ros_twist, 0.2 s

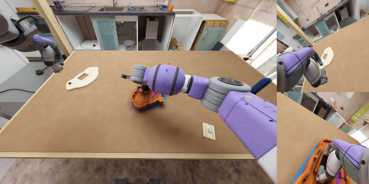R 601 -35 796, 1 -2 -100, 92 -38 2, 25, tips 16 19 106, 17 74 108, 6 44 66, -10 42 59. L 483 294 1032, 0 0 -100, -94 -34 0, 8, tips 18 -31 107, 18 -63 108, 7 -43 74, -10 -40 66. Base. Head 0 50. Camera 180 0 1250, 64 0 -77, 0 -100 0

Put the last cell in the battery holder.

right_twist: {linear: {x: 0.000, y: 0.000, z: 0.000}, angular: {x: 0.00, y: 0.00, z: 0.00}}
right_gripper: {position: 0.032}
right_thumb: {thumb_x: -0.002, thumb_y: -0.017, thumb_z: 0.007}
right_index: {index_x: -0.003, index_y: 0.021, index_z: -0.001}
right_middle: {middle_x: 0.000, middle_y: 0.000, middle_z: 0.000}
right_ring: {ring_x: 0.000, ring_y: 0.000, ring_z: 0.000}
left_twist: {linear: {x: 0.000, y: 0.000, z: 0.000}, angular: {x: 0.00, y: 0.00, z: 0.00}}
left_gripper: {position: 0.008}
left_thumb: {thumb_x: 0.000, thumb_y: 0.000, thumb_z: 0.000}
left_index: {index_x: 0.000, index_y: 0.000, index_z: 0.000}
left_middle: {middle_x: 0.000, middle_y: 0.000, middle_z: 0.000}
left_ring: {ring_x: 0.000, ring_y: 0.000, ring_z: 0.000}
cmd_vel: {linear: {x: 0.000, y: 0.000}, angular: {z: 0.00}}
head: {pan: 0.00, tilt: 0.00}
